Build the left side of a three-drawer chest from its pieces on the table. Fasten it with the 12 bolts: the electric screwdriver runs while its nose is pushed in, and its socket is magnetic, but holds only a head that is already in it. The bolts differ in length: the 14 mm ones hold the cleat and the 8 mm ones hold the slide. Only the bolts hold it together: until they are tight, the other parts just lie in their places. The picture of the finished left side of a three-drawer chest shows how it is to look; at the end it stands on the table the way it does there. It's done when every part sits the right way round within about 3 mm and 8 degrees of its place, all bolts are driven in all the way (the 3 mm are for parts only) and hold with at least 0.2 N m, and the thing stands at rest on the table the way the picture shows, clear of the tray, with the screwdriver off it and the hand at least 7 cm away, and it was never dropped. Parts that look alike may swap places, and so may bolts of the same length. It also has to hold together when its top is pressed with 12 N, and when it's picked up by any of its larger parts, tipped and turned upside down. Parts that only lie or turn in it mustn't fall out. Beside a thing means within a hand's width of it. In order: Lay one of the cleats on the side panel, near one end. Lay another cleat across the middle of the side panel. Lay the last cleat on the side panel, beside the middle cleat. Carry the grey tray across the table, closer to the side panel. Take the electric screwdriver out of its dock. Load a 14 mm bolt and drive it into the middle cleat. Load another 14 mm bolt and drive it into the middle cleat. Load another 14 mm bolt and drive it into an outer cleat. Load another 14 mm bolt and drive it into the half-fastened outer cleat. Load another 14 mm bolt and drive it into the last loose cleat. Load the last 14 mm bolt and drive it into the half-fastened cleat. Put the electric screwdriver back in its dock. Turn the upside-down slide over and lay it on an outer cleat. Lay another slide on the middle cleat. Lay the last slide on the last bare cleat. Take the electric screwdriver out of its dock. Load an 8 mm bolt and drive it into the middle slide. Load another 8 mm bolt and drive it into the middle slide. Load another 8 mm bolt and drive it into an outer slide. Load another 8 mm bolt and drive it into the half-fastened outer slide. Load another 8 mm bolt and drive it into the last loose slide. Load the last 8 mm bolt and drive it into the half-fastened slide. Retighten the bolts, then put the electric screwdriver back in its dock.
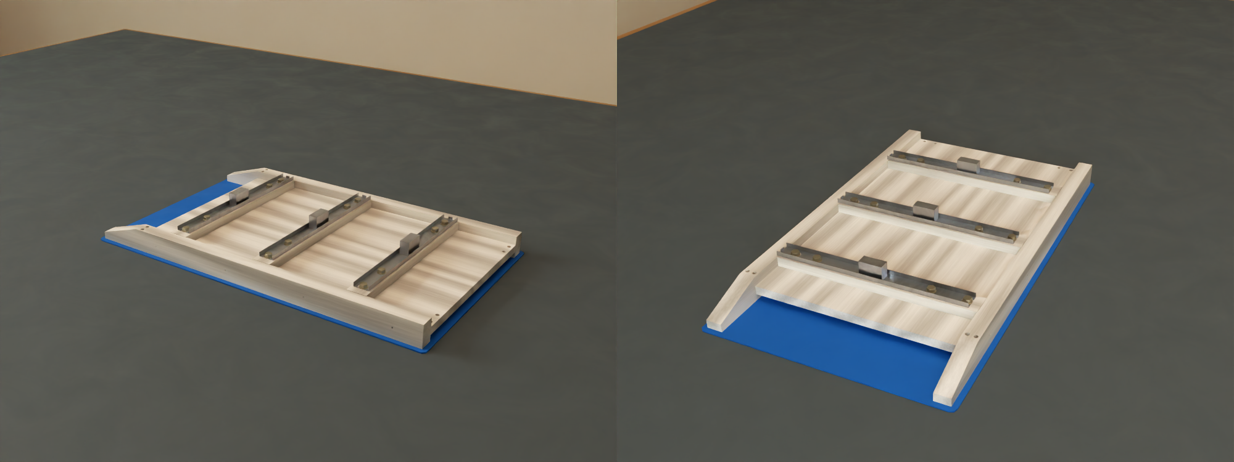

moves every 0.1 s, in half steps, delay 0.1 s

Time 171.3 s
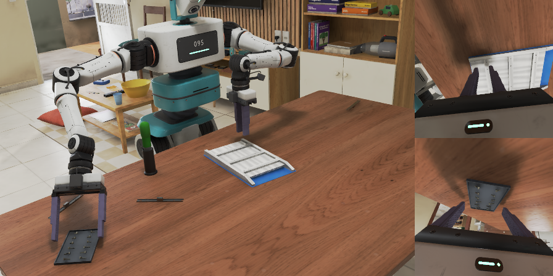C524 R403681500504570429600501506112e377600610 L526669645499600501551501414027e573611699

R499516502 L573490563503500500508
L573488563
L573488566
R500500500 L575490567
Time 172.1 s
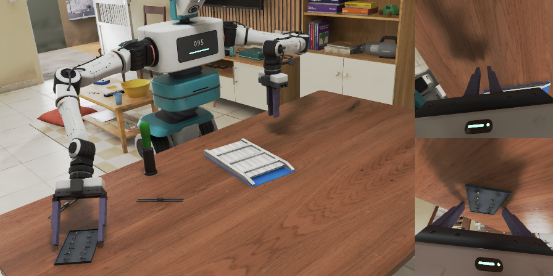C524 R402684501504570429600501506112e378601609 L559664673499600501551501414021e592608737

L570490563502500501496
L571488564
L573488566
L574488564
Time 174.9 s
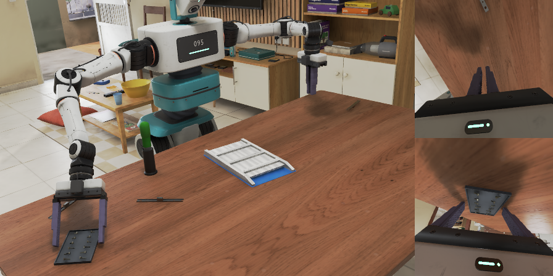C524 R402685501504570429600501506112e379601609 L602656711499600501551502414012e586598784

R502506501
R502508501
hold
R500502500500500500500
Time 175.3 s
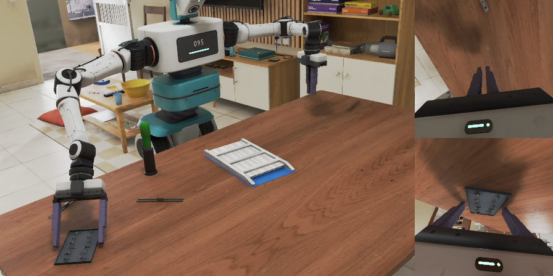C524 R402685501504570429600501506112e379601609 L602656711499600501551502414012e586598784

hold
hold
hold
hold
hold
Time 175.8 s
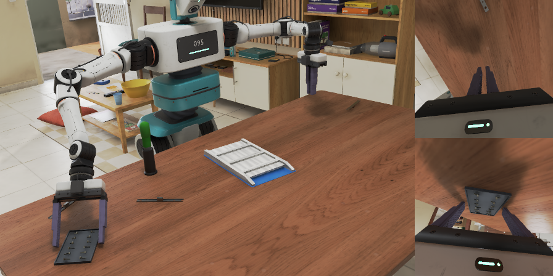C524 R402685501504570428600501506112e378601609 L602656711499600501551502414012e586598784

hold
R501502498502500501500
R501500498
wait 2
R500500500
R500500500
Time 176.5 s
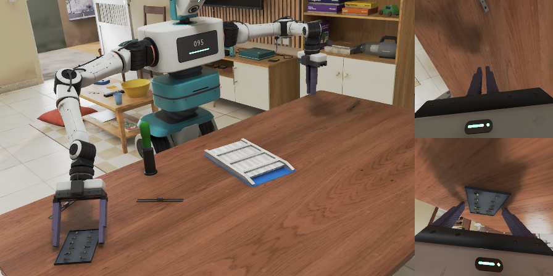C524 R403685501504570429600501506112e379601609 L602656711499600501551502414012e586598784

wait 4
R500500500500500500497
R500500500500500500508
hold
hold
R500500500500500500497
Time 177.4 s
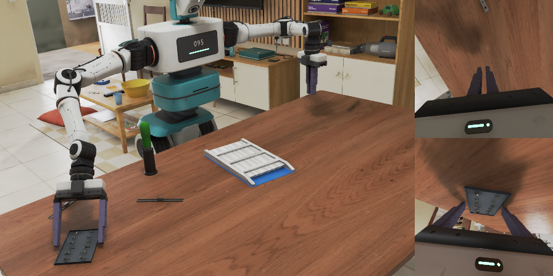C524 R403685501503570429600501506110e379601609 L602656711499600501551502414012e586598784

hold
hold
R500500500500500500508
hold
R500500500500500500497
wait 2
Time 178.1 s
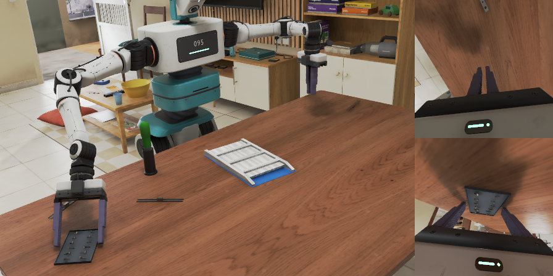C524 R403685501503570429600501506108e379601609 L602656711499600501551502414012e586598784

hold
hold
R500500500500500500497
hold
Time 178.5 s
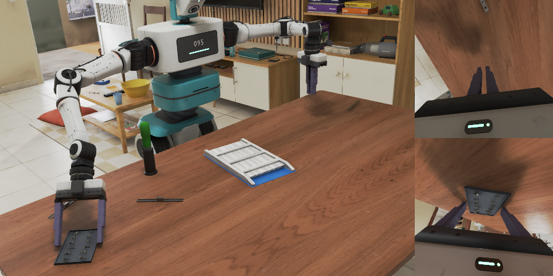C524 R403685501503570429600501506101e379601609 L602656711499600501551502414012e586598784

R500500500500500500497
hold
R500500500500500500497
hold
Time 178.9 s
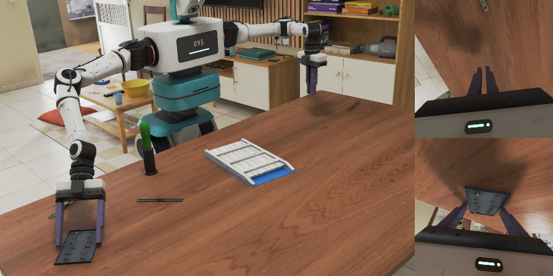C524 R403685501503570429600501506096e379601609 L602656711499600501551502414012e586598784

R500500500500500500497
hold
hold
R500500500500500500508
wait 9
R500500500500500500490
hold
hold
hold
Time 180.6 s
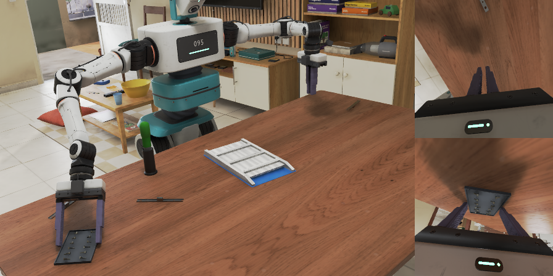C524 R403685501503570429600501506096e379601609 L602656711499600501551502414012e586598784

hold
R500496500
R500494500
R500488500
R500484500
